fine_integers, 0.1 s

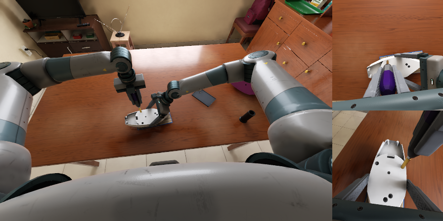R 472 63 37, -8 56 -82, 99 14 0, 111. L 507 118 159, -1 -1 -100, 14 -99 0, 29. Base. Camera 123 -6 698, 50 -5 -86, -9 -100 0
47247,6254,3690,-17278,-19818,-5364,11070,50747,11754,15855,31283,2226,-159,2900,0,0,0

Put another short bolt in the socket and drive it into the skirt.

47253,6263,3697,-17273,-19816,-5363,10102,50693,11792,15564,31280,2223,-131,0,3,3,2
